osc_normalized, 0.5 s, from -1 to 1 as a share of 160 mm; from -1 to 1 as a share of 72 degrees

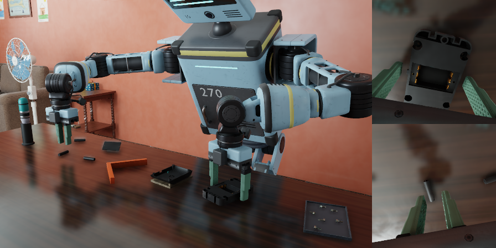R 516 -428 54, 0 0 -100, -12 99 0, 26. L 495 228 29, 0 0 -100, 29 96 0, 98. Base. Camera 1237 604 414, -80 -55 -25, -57 82 -1

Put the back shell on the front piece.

[0.000, 0.000, 0.000, 0.000, 0.000, 0.000, 0.52, 0.000, 0.000, 0.000, 0.000, 0.000, 0.000, 0.34, 0.000, 0.000, 0.000]
